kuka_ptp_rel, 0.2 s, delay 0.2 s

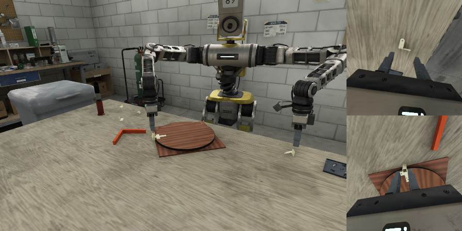R joints 100 32 -123 69 -71 68 -96, 552 -245 77, 0 0 -100, -81 -59 0, 20. L joints 98 65 -115 100 -93 72 -65, 438 357 64, 4 4 -100, -99 16 -3, 53. Torso joints 356. Base. Camera 1301 225 481, -84 -40 -37, -42 91 -4

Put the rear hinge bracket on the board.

R: PTP_REL {A1 0.10, A2 0.05, A3 0.01, A4 0.18, A5 -0.03, A6 0.04, A7 0.13}
